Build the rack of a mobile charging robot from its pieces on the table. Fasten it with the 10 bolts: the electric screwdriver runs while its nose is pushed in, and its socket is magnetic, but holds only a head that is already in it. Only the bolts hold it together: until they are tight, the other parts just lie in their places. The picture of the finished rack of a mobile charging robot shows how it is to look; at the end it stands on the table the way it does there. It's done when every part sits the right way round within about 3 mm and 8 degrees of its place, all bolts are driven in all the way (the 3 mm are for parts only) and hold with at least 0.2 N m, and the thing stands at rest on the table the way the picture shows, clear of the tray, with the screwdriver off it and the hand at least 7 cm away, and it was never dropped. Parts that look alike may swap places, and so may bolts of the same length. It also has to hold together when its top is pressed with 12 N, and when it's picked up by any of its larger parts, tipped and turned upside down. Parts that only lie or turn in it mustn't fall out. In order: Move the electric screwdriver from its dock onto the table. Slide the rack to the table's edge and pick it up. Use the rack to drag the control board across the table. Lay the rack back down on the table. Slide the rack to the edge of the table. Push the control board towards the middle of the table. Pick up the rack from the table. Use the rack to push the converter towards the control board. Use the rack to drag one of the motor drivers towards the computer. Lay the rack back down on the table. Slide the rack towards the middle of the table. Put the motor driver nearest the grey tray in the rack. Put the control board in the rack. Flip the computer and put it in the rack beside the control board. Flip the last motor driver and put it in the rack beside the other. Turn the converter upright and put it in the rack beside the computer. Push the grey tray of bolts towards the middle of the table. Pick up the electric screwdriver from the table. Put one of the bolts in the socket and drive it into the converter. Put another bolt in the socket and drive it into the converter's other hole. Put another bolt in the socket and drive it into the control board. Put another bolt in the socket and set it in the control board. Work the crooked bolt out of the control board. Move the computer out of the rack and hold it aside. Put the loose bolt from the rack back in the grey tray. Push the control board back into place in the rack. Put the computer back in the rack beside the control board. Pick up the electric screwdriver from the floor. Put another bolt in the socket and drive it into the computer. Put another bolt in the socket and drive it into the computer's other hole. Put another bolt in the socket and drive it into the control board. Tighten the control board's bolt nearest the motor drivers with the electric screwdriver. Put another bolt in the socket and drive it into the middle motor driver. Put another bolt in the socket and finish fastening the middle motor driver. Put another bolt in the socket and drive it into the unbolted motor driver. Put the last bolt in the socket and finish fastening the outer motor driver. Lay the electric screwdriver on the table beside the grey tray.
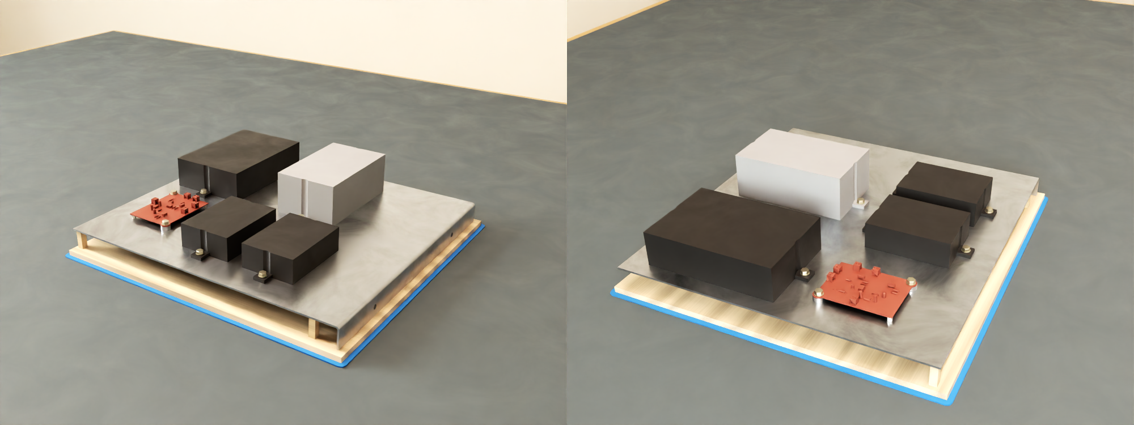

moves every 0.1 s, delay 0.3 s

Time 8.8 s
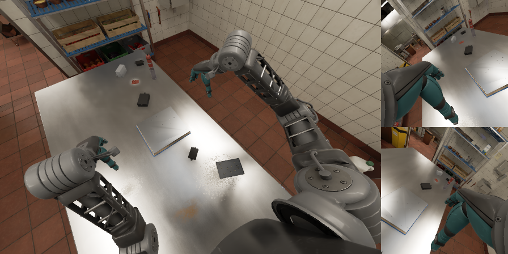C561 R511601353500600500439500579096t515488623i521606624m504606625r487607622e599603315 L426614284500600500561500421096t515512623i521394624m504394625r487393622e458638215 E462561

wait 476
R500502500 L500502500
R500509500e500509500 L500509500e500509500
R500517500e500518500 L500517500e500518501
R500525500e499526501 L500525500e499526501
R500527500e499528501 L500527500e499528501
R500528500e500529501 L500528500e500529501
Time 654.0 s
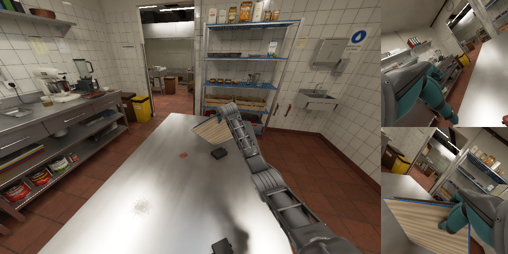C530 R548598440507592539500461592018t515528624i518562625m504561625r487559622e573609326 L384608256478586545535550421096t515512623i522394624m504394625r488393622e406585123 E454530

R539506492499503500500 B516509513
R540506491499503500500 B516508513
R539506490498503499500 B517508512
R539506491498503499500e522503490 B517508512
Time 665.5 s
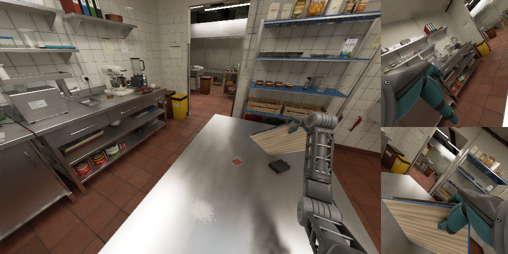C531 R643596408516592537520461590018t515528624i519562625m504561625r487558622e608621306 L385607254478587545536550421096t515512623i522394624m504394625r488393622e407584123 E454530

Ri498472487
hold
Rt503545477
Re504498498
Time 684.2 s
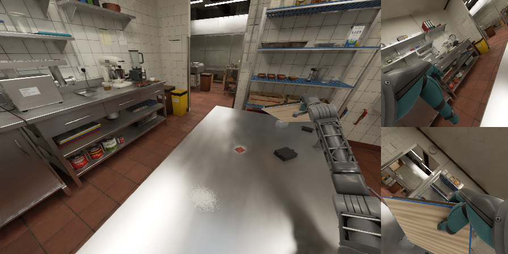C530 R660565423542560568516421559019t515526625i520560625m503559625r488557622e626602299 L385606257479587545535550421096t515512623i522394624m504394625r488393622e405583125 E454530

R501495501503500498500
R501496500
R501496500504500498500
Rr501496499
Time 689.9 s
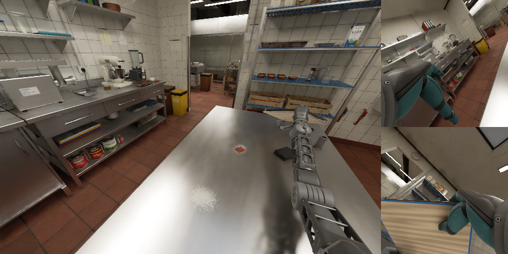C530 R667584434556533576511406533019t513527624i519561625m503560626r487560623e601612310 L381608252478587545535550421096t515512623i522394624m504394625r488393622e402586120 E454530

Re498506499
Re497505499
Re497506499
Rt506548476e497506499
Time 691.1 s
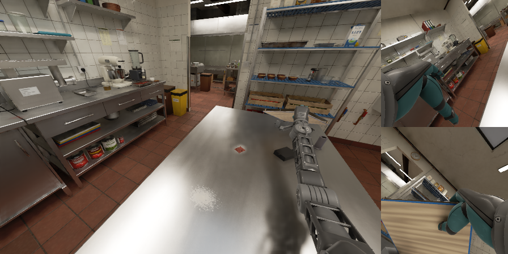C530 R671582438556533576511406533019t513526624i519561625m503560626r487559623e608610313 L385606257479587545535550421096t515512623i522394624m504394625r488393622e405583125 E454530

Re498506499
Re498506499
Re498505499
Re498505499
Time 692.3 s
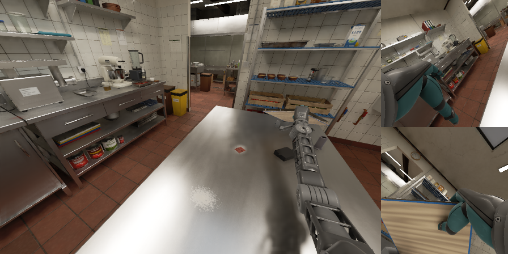C530 R672582437557533575511406533019t514527624i519561625m503560626r487559623e608610312 L385606257479587545535550421096t515512623i522394624m504394625r488393622e405583125 E454530

Re498505499
Re498505499
Re498505499
Re498505499
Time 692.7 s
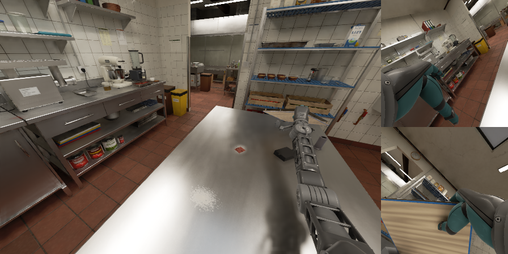C530 R671582437557533575511406533019t514527624i519561625m503560626r487559623e608610312 L385606257478587545535550421096t515512623i522394624m504394625r488393622e405583125 E454530

Re498505499
Re498505499
Re498505499
Re498506499
Re498505499
Re498505499
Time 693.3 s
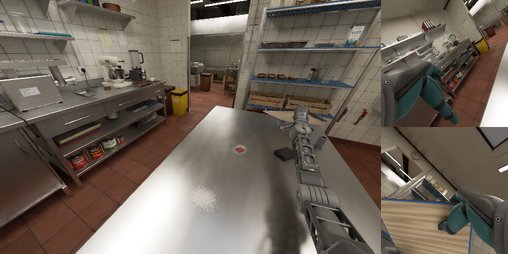C530 R671582437557533575511406533019t514527624i519561625m503560626r487559623e608610312 L385606257478587545535550421096t515512623i522394624m504394625r488393622e405583125 E454530

hold
hold
hold
hold
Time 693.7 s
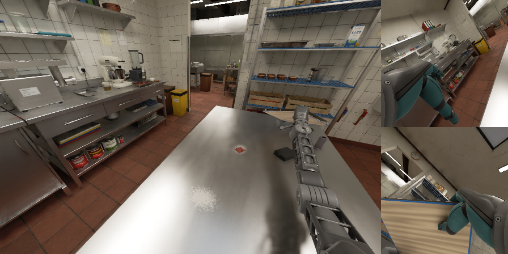C530 R671582437557533575511406533019t514527624i519561625m503560626r487559623e608610312 L385606257478587545535550421096t515512623i522394624m504394625r488393622e405583125 E454530

hold
hold
Rt507548475
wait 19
Rm501490494r501493497
Rt507547475
hold
Rm501490495
hold
hold
hold
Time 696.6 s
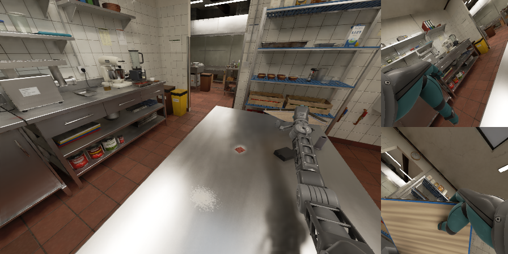C530 R672582437557533575511406533019t514526624i519561625m503560625r487559623e608610312 L385606257479587545535550421096t515512623i522394624m504394625r488393622e405583125 E454530

hold
hold
hold
hold
hold
Rt507547476
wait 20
R499496500503501501500e495503502
R499498502504503502500e487502507
R498499504505504503500
R497500504505504503500
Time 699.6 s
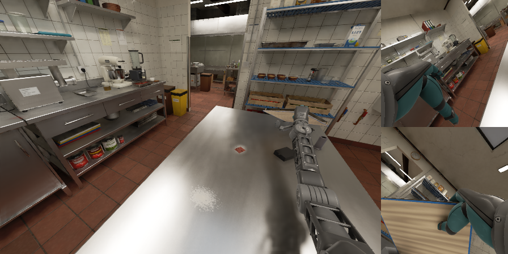C530 R672582437557533575511406533019t515526624i519561625m503560625r487559623e608610312 L385606257479587545535550421096t515512623i522394624m504394625r488393622e405583125 E454530

R499499504505504503500
R500499503504504502500
R501498502503502501500e494499505
Re494502503
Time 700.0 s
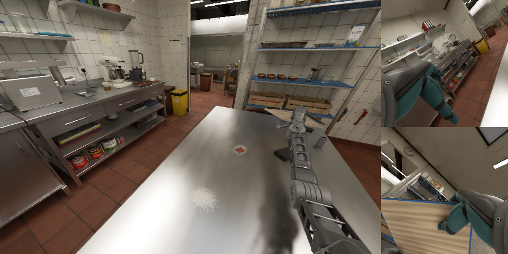C530 R671584439559533573518406528019t515527624i519561625m503560625r487559622e604609315 L385606257478587545535550421096t515512623i522394624m504394625r488393622e405583125 E454530

Re499502500
R500497500e503501498
Re502501498
Re502501499
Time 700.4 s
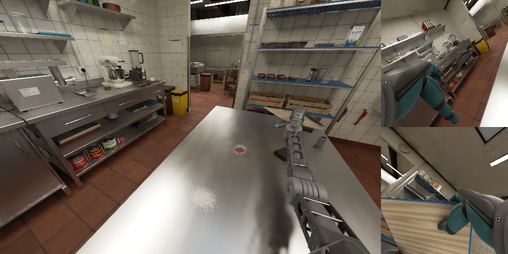C530 R671584440560533573521406525019t515527624i519561625m503560625r487558622e602608317 L384606257478587545535550421096t515512623i522394624m504394625r488393622e405583125 E454530

Re502501499
Ri501475489e502501499
Re502501499
Ri501475488e502501499
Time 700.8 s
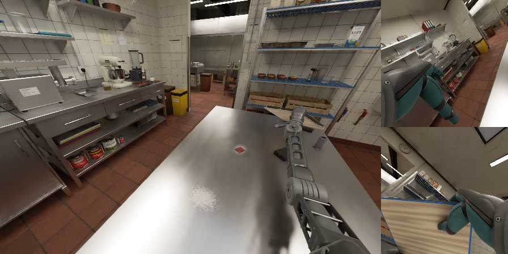C530 R671584440560533573521406525019t515527624i519561625m503560625r487558622e602608317 L385606257479587545535550421096t515512623i522394624m504394625r488393622e405583125 E454530

Ri502474488e502501499
Re503501498
Ri498478490e503501498
Re502501499
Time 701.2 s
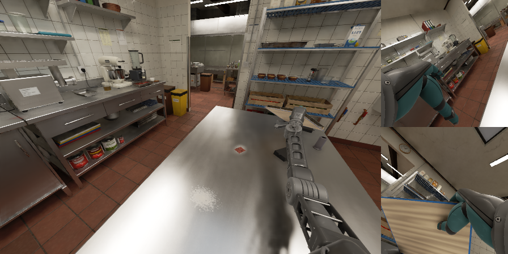C530 R671584440560533573521406526019t516527624i521561625m503560625r487558622e602608317 L385606257479587545535550421096t515512623i522394624m504394625r488393622e405583125 E454530

Ri498477490e502501499
Ri500475489e502501499
Rt505547476i501474488e502501499
Ri502473487r500495498e502501499
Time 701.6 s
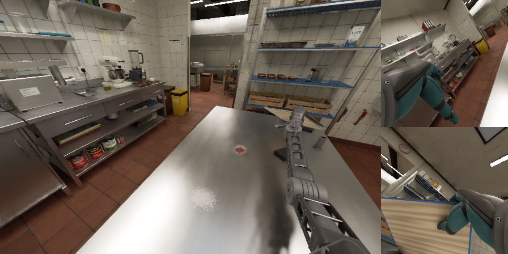C530 R671584440560533573521406526019t516527624i519562625m503560625r487558622e602608317 L385606257479587545535550421096t515512623i522394624m504394625r488393622e405583125 E454530

Ri499475489e503502498
Ri497479491e503501498
Ri496481492e502501499
Ri495483493r501491496e502501499
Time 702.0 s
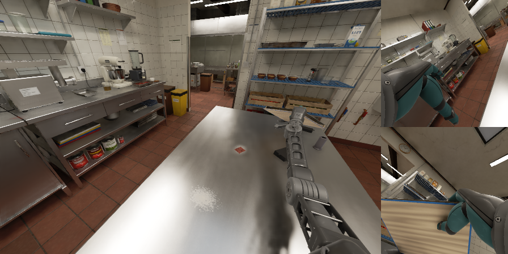C530 R671584440560533573521406525019t516526624i524561625m503560625r486559622e602608317 L385606257479587545535550421096t515512623i522394624m504394625r488393622e405583125 E454530

Ri496481492e502501499
Ri496480491r502492497e502501499
Ri496479491e502501499
Re502501499
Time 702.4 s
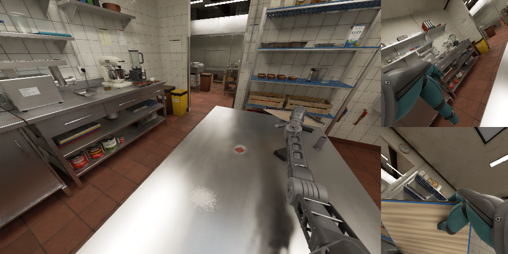C530 R671584440560533573521406525019t516526624i524561626m503560625r486559622e602608317 L385606257479587545535550421096t515512623i522394624m504394625r488393622e405583125 E454530

Re502500499
Ri497478490e502500499
Re502501499
Ri498477490e502501499
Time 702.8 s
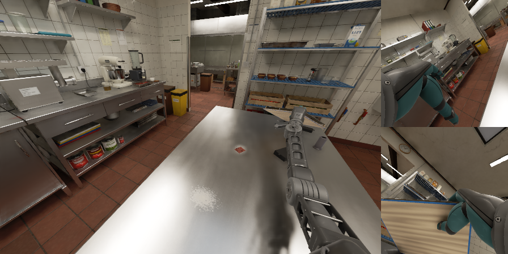C530 R671584440560533573521406525019t516527624i523561626m503560625r487559622e602608317 L385606257479587545535550421096t515512623i522394624m504394625r488393622e405583125 E454530

Ri499476489e502501499
Re502501499
Ri495479491e502501499
Ri493483493r501490496e502501499
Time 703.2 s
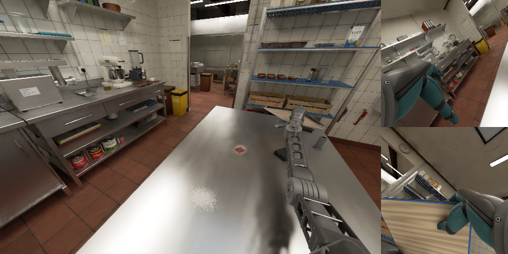C530 R671584440560533573521406525019t516526624i523561626m503560625r487559622e602608317 L385606257479587545535550421096t515512623i522394624m504394625r488393622e405583125 E454530

Ri494482492e502501499
Ri498477489r501492496e502501499
Ri498476489r501493497e502501499
Ri500475489e502501499
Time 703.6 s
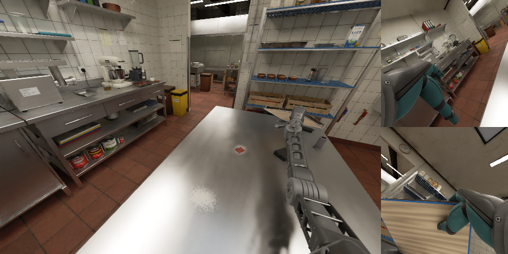C530 R671584440560533573521406525019t516527625i522562626m503560625r487558622e602608317 L385606257479587545535550421096t515512623i522394624m504394625r488393622e405583125 E454530

Rt504547476i502474488m501491496r501495498e502501499
Rt503547476e502501499
Ri500475488e502501499
Ri497477490e502501499
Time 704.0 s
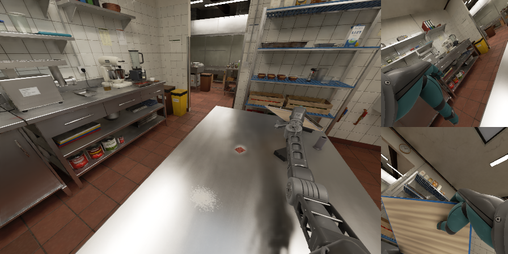C530 R671584440560533573521406526019t516526625i518561625m503559625r487557621e602608317 L385606257479587545535550421096t515512623i522394624m504394625r488393622e405583125 E454530

Ri497478490e506500497
Ri498476489e512498494
Ri499476489e516497492
Re517495492
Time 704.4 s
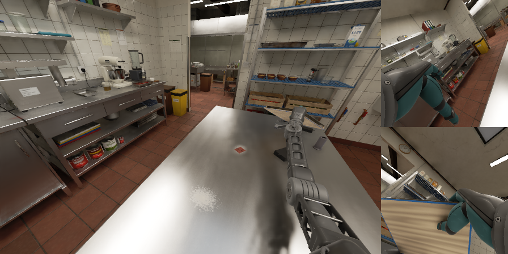C530 R671584440560533573521406525019t516526625i521561626m503560625r487558622e602608317 L385606257479587545535550421096t515512623i522394624m504394625r488393622e405583125 E454530

Ri494481492r501491496e517494492
Ri496480491e516492493
Ri497478490r502492497e515491494
Re511492496
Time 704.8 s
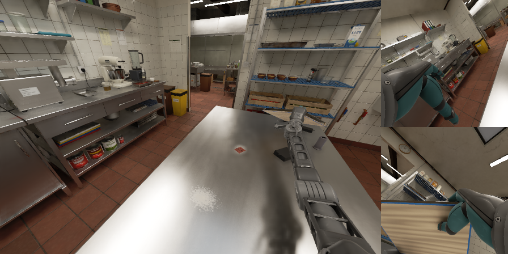C530 R671584440560533573521405525019t515526625i524560625m503560625r486560622e607607315 L385606257479587545535550421096t515512623i522394624m504394625r488393622e405583125 E454530

Rt505548476i494479491
Ri490485493m501490495r501490496
Rt509549476i492485493r501488495
Rt509549475i498478490r501491496
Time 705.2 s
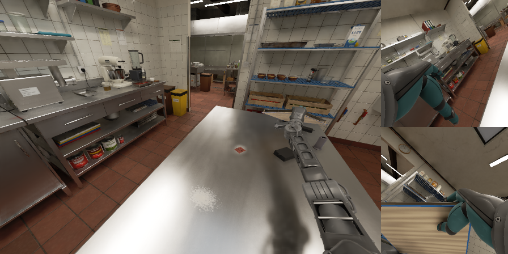C530 R671584439560533573521405525019t513524625i530556624m503560625r488562623e612603312 L385606257479587545535550421096t515512623i522394624m504394625r488393622e405583125 E454530

Rt505547476i498475489 L501500501
Rr500494498
hold
Ri503474488m501491496r501495498
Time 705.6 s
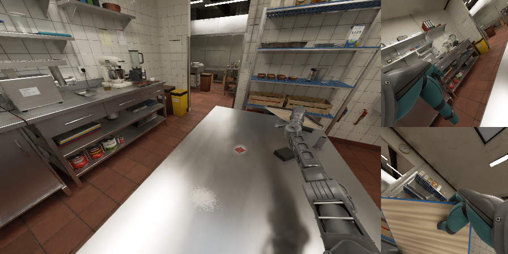C530 R671584439560533573521406525019t517527625i522562626m503560625r487558622e613603312 L385606257479587545535550421096t515512623i522394624m504394625r488393622e405583125 E454530

Rt504547476
hold
hold
R501498501
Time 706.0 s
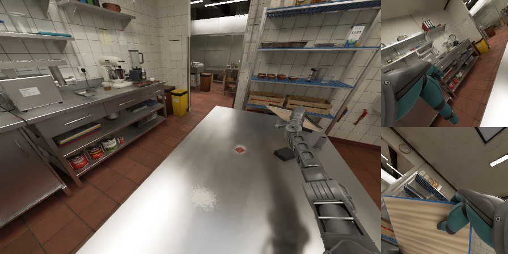C530 R671584440560533573521406526019t517526625i518562625m503559625r487556621e613603312 L385606257479587545535550421096t515512623i522394624m504394625r488393622e405583125 E454530

R503501501501501501500t503547476
R506505502502502502500i500475488
R508508502502502502500r500496498
R509509502501501502500
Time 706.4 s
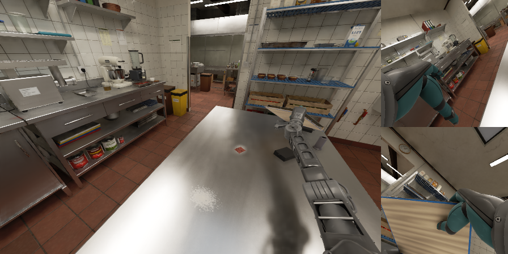C530 R671584440560533573521406525019t516526625i520561625m503559625r488557621e613603312 L385606257479587545535550421096t515512623i522394624m504394625r488393622e405583125 E454530

R509508502501501503500
R509508502
R509507502500500501500
R508509502499500501500t503547476
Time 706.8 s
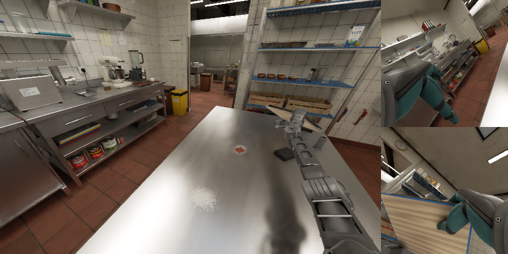C530 R674588440560534572525406523019t516526625i519561625m503559625r487557621e612601313 L385606257479587545535550421096t515512623i522394624m504394625r488393622e405583125 E454530

R508509502499500501500
R508507501i500476489
R506504501499500500500t503548476
Ri499477490
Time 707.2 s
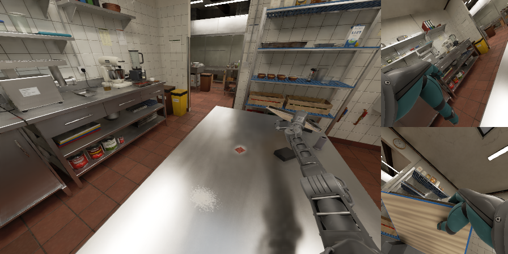C530 R677591440560535572527407523019t516526625i519560625m503559625r487557621e611599315 L385606257479587545535550421096t515512623i522394624m504394625r488393622e405583125 E454530

Ri497479491
Rt504549475i496481492
hold
hold
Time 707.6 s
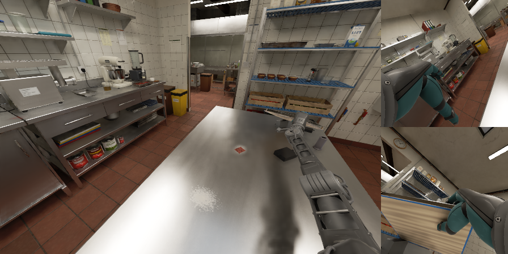C530 R679593440559535572527407523019t515525625i524558624m504559624r487558621e611597316 L385606257479587545535550421096t515512623i522394624m504394625r488393622e405583125 E454530

Rt505550474i498480491
hold
Rt505549475
Ri496481492
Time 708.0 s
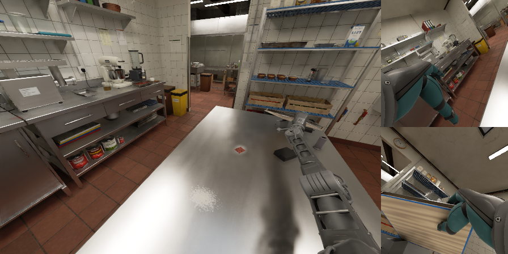C530 R679593440559535572527407523019t515525625i522559624m504559625r487558621e611597316 L385606257479587545535550421096t515512623i522394624m504394625r488393622e405583125 E454530

hold
hold
Rt505550474i500479491m501492497
hold
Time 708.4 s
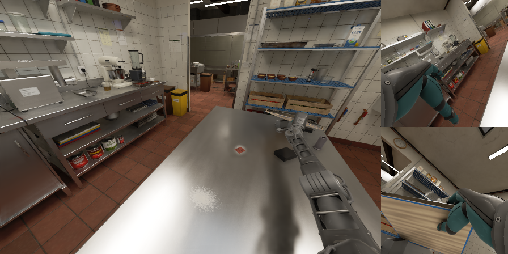C530 R679593440559536572527407524019t514525625i521559624m504559625r487558621e611597316 L385606257479587545535550421096t515512623i522394624m504394625r488393622e405583125 E454530

Rt505549475
Ri492483493
Rt506551474i491486494
Ri493484493
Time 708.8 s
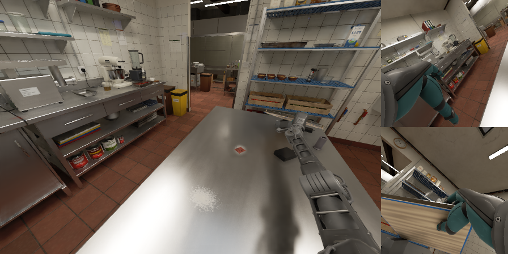C530 R679593440559536572527407524019t515524625i528556624m504559625r487560622e610597316 L385606257479587545535550421096t515512623i522394624m504394625r488393622e405583125 E454530

Ri498479491
Ri500477490
Rt504549474r501497499
Rt504548474i503476489
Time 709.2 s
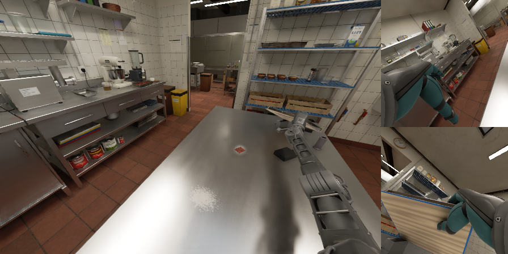C530 R679593440559536572527407524018t516526625i519561625m504559625r487557621e611597316 L385606257479587545535550421096t515512623i522394624m504394625r488393622e405583125 E454530

hold
Rt503548475m500491496
Ri498477490
hold
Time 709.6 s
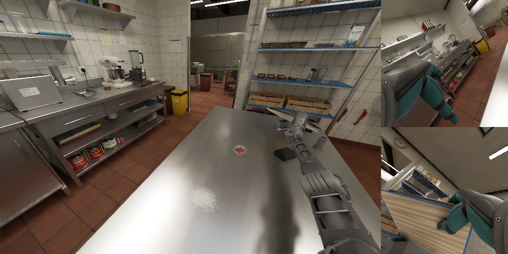C530 R679593440559536572527407524018t517526625i521561625m504559625r488557621e610597316 L385606257479587545535550421096t515512623i522394624m504394625r488393622e405583125 E454530

hold
hold
hold
hold
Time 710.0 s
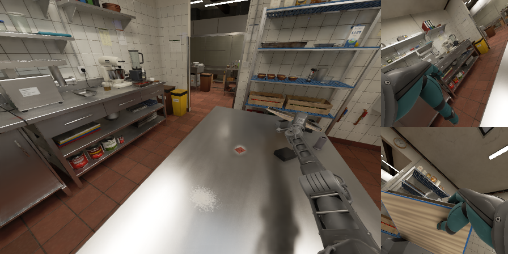C530 R679593440559536572527407524018t516526625i522560625m503559625r488558621e610597316 L385606257479587545535550421096t515512623i522394624m504394625r488393622e405583125 E454530

hold
hold
hold
hold
Rm501491496
hold
hold
Rr500497499
hold
hold
hold
Rt502548474
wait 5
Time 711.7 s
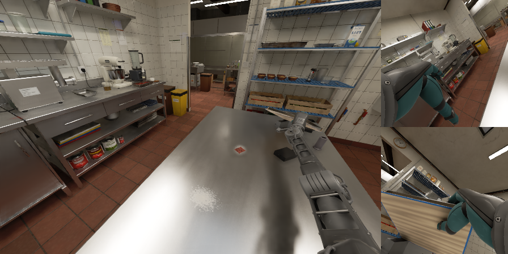C530 R679593440559536572527407524018t516526625i522560625m504559625r487558621e610597316 L385606257479587545535550421096t515512623i522394624m504394625r488393622e405583125 E454530

hold
hold
Ri498477489
hold
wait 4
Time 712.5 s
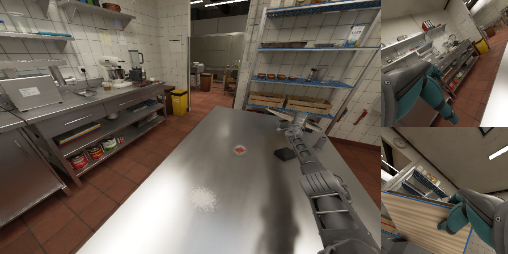C530 R679593440559536572527407524018t515526625i519561625m504559625r487558621e610597316 L385606257479587545535550421096t515512623i522394624m504394625r488393622e405583125 E454530

hold
hold
Rr501498500
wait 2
Rr500496499
hold
